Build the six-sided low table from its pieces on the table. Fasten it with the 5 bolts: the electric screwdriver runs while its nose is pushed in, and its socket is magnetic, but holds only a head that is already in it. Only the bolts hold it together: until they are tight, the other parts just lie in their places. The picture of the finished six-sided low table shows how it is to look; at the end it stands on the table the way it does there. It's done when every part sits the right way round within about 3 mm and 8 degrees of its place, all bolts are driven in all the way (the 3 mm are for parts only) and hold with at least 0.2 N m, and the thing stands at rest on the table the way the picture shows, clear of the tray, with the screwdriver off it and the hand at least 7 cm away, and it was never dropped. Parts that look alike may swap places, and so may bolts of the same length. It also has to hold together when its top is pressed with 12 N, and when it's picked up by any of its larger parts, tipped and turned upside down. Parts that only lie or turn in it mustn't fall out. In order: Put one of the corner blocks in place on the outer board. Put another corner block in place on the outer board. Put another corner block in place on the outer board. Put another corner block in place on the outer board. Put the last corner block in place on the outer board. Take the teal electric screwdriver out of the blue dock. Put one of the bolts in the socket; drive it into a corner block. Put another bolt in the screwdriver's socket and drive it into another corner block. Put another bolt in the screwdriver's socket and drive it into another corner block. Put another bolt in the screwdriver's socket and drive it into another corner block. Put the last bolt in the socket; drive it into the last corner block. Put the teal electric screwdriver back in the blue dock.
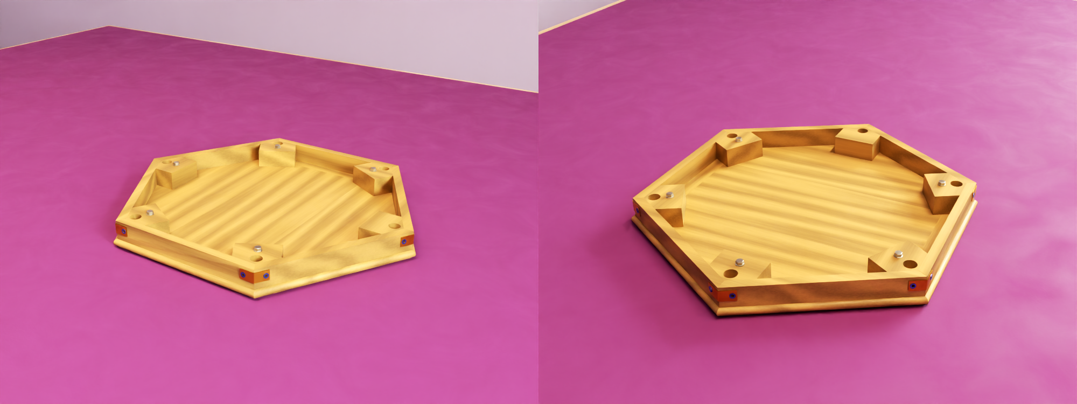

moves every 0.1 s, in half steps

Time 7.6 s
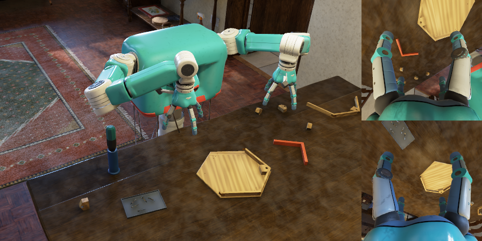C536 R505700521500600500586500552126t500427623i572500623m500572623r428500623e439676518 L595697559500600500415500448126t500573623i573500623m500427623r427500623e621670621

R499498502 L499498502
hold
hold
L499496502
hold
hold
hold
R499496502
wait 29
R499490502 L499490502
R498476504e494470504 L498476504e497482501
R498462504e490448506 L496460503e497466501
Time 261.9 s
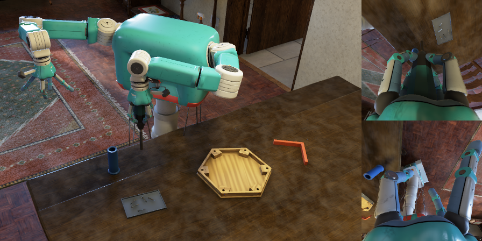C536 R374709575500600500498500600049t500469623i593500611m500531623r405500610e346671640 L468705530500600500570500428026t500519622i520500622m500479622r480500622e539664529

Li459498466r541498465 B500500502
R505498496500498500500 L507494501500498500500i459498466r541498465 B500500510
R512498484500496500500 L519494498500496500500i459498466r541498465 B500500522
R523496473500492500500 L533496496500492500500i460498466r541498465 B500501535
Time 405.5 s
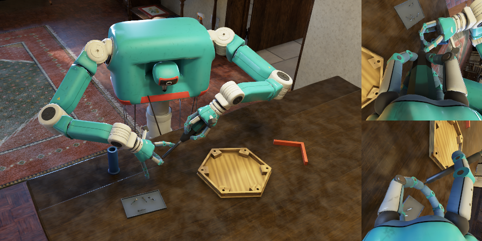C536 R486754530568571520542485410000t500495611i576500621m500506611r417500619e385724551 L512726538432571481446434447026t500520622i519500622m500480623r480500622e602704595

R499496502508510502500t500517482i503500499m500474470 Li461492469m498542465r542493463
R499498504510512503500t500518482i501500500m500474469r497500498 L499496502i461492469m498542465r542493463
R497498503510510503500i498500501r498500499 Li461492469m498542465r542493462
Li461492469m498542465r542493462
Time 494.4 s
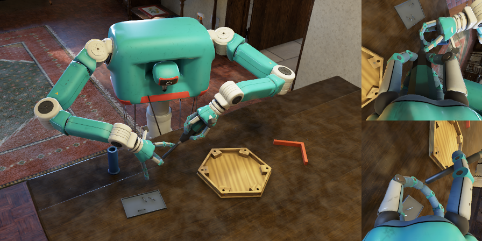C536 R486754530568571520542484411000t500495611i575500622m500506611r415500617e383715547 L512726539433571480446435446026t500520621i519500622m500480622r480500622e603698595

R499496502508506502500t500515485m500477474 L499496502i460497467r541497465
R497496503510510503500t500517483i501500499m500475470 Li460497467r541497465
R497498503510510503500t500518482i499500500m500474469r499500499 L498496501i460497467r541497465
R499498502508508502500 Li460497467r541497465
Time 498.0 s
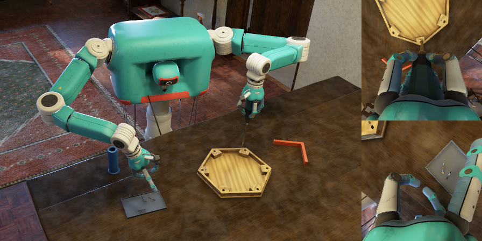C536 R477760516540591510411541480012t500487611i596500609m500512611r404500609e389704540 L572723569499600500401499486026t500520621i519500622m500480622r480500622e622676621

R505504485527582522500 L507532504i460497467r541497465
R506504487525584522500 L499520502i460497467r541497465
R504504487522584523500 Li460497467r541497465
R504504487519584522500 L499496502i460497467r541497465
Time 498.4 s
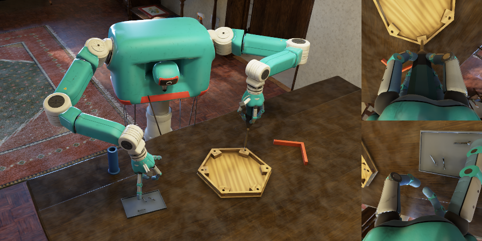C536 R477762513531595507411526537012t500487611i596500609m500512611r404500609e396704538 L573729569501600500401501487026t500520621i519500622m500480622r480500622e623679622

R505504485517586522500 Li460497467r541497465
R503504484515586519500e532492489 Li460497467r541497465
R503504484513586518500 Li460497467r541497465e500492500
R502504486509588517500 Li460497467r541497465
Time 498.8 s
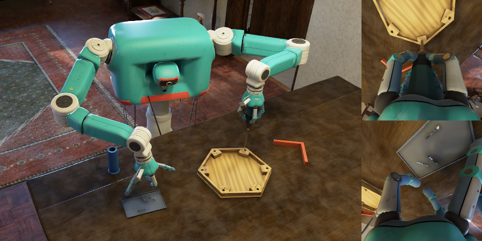C536 R478764509518598503450507587012t500487611i596500609m500512611r404500609e403702536 L573729569501600500401501487026t500520621i519500622m500480622r480500622e623679622

R504502487505588518500 Li460497467r541497465
R504506487503582518500 Li460497467r541497465
R504504487502574515500 Li460497467r541497465
R503502488501564511500 Li460497467r541497465
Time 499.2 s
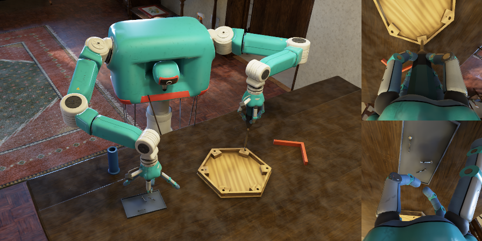C536 R478766505505600499518500598012t500487611i596500609m500512611r404500609e411702535 L574729569501600500401501487026t500520621i519500622m500480622r480500622e623678622

R504498493502550509500 Li460497467r541497465
R503498497500532506500 Li460497467r541497465
Li460497467r541497465
R499496502500502500500 Li460497467r541497465
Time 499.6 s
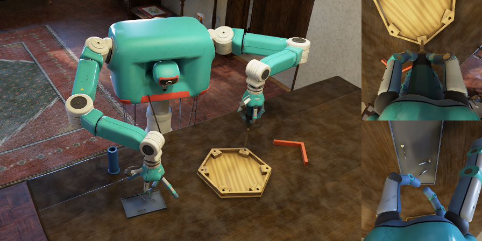C536 R479766504500600499543501590012t500487611i596500609m500512611r404500609e414702535 L573729569501600500401501487026t500520621i519500622m500480622r480500622e623678622

Li460497467r541497465
Li460497467r541497465
Li460497467r541497465
Li460497467r541497465
Li460497467r541497465
Li460497467r541497465
Li460497467r541497465
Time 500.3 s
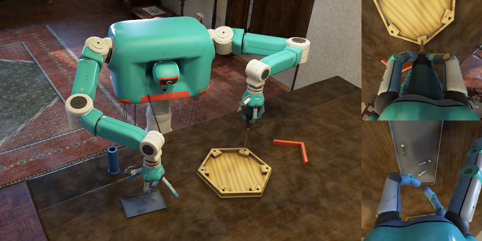C536 R479766504500600500543500590012t500487611i596500609m500512611r404500609e414702535 L573728569501600500401501487026t500520621i519500622m500480622r480500622e623678622

Li460497467r541497465
Li460497467r541497465
Li460497467r541497465
Li460497467r541497465
Li460497467r541497465
Li460497467r541497465
Li460497467r541497465
Li460497467r541497465
Li460497467r541497465
Li460497467r541497465
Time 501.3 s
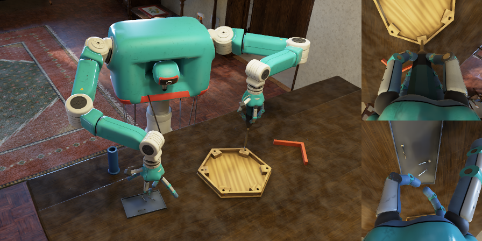C536 R479766504500600500543500591012t500487611i596500609m500512611r404500609e414702535 L573729569501600500401501487026t500520621i519500622m500480622r480500622e623678622

Li460497467r541497465
Li460497467r541497465
Li460497467r541497465
Li460497467r541497465
Li460497467r541497465
Li460497467r541497465
Li460497467r541497465
Li460497467r541497465
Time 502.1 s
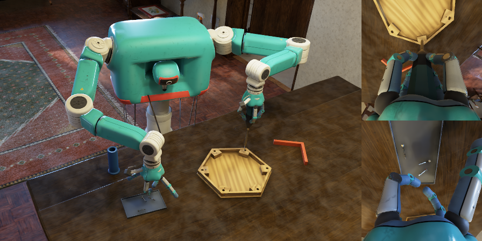C536 R479766504500600500543500591012t500487611i596500609m500512611r404500609e414702535 L573729569501600500401501487026t500520621i519500622m500480622r480500622e623678622

Li460497467r541497465
Li460497467r541497465
Li460497467r541497465
Li460497467r541497465
Li460497467r541497465
Li460497467r541497465
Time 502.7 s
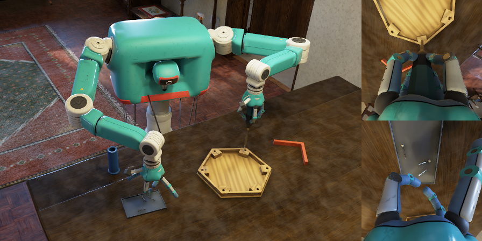C536 R479766504500600500543500591012t500487611i596500609m500512611r404500609e414702535 L573729569501600500401501487026t500520621i519500622m500480622r480500622e623678622

Li460497467r541497465
Li460497467r541497465
Li460497467r541497465
Li460497467r541497465
Li460497467r541497465
Li460497467r541497465
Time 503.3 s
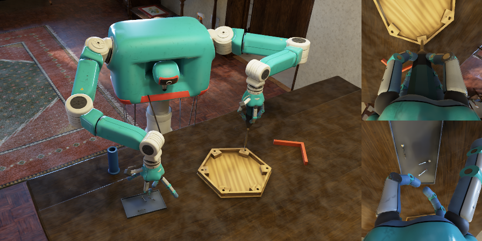C536 R479766504500600500543500591012t500487611i596500609m500512611r404500609e414702535 L573729569501600500401501487026t500520621i519500622m500480622r480500622e623678622

Li460497467r541497465
Li460497467r541497466
Li460497467r541497466
Li460497467r541497466
Li460497467r541497466
Li460497467r541497466
Li460497467r541497466
Li460497467r541497466
Li460497467r541497466
Li460497467r541497466
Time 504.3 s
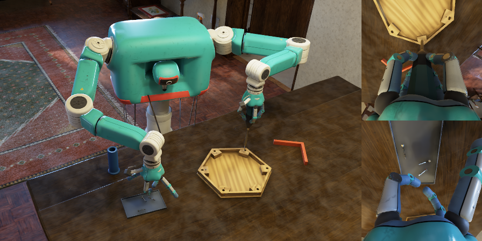C536 R479766504500600500543500591012t500487611i596500609m500512611r404500609e414702535 L573729569501600500401501487026t500520621i519500622m500480622r480500622e623678622

Li460497467r541497466
Li460497467r541497466
Li460497467r541497466
Li460497467r541497466
Li460497467r541497466
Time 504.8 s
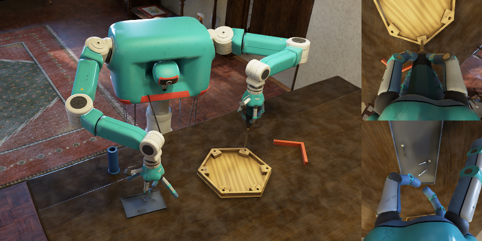C536 R479766504500600500543500591012t500487611i596500609m500512611r404500609e414702535 L573729569501600500401501487026t500520621i519500622m500480622r480500622e623678622

Li460497467r541497466
Li460497467r541497466
Li460497467r541497466
Li460497467r541497466
Li460497467r541497466
Li460497467r541497466
Li460497467r541497466
Li460497467r541497466
Li460497467r541497466
Li460497467m500542463r541497466
Li460497467r541497466
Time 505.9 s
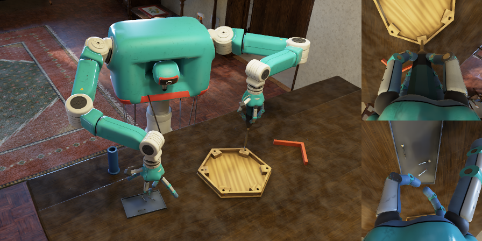C536 R479766504500600500543500591012t500487611i596500609m500512611r404500609e414702535 L573729569501600500401501487026t500520621i519500622m500480622r480500622e623678622

Li460497467r541497466
Li460497467r541497466
Li460497467r541497466
Li460497467r541497466
Li460497467r541497466
Li460497467r541497466
Li460497467r541497466
Li460497467r541497466
Li460497467r541497466
Li460497467r541497466
Li460497467r541497466
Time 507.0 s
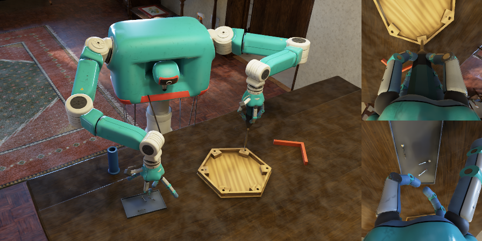C536 R479766504500600500543500591012t500487611i596500609m500512611r404500609e414702535 L573729569501600500401501487026t500520621i519500622m500480622r480500622e623678622

Li460497467r541497466
Li460497467r541497466
Li460497467r541497466
Li460497467r541497466
Li460497467r541497466
L499496502i460497467r541497466
L499502504i460497467r541497466
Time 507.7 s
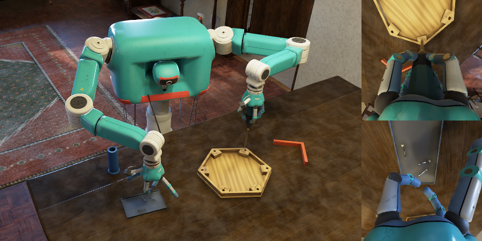C536 R479766504500600500543500591012t500487611i596500609m500512611r404500609e414702535 L573729569501600500401501487026t500520621i519500622m500480622r480500622e623678622

L499504504i460497467r541497466
L499502502i460497467r541497466
L501500502i460497467r541497466
Li460497467r541497466
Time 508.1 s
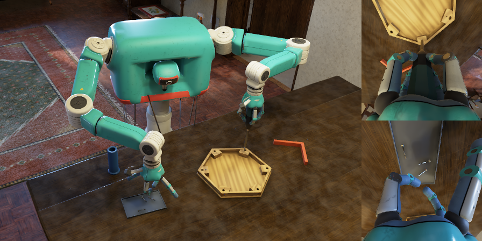C536 R479766504500600500543500591012t500487611i596500609m500512611r404500609e414702535 L574730569501600500401501487026t500520621i519500622m500480622r480500622e623679622

L499498502i460497467r541497466
Li460497467r541497466
L499498502i460497467r541497466
L499498504i460497467r541497466
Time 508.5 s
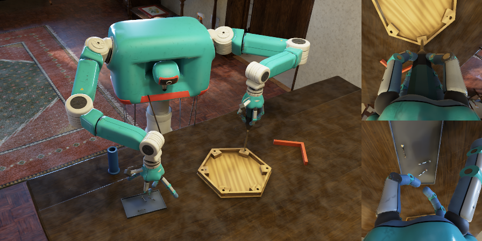C536 R479766504500600500543500591012t500487611i596500609m500512611r404500609e414702535 L574731569501600500401501487026t500520621i519500622m500480622r480500622e623679622

L499498504i460497467r541497466
L499500504i460497467r541497466
L499504502i460497467r541497466
L499494502i460497467r541497466
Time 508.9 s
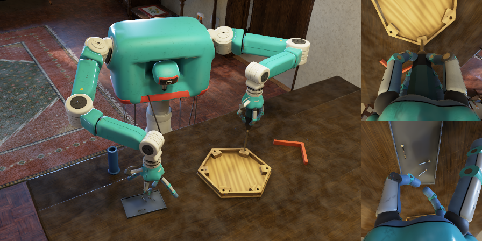C536 R479766504500600500543500591012t500487611i596500609m500512611r404500609e414702535 L574731569501600500401501487026t500520621i519500622m500480622r480500622e623679622

Li460497467r541497466
L499496502i460497467r541497466
Li460497467r541497466
Li460497467r541497466
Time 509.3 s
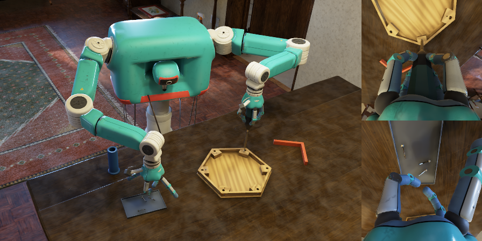C536 R479766504500600500543500591012t500487611i596500609m500512611r404500609e414702535 L574731569501600500401501487026t500520621i519500622m500480622r480500622e623679622

Li460497467r541497466
Li460497467r541497466
Li460497467r541497466
Li460497467r541497466
Li460497467r541497466
Li460497467r541497466
Li460497467r541497466
Li460497467r541497466
Li460497467r541497466
Li460497467r541497466
Li460497467r541497466
Li460497467r541497466
Li460497467r541497466
Li460497467r541497466
Li460497467r541497466
Li460497467r541497466
Li460497467r541497466
Li460497467r541497466
Li460497467r541497466
Lt500472481i460497467r541497465
Li460497467r541497465
Li460497467r541497466
Li460497467r541497466
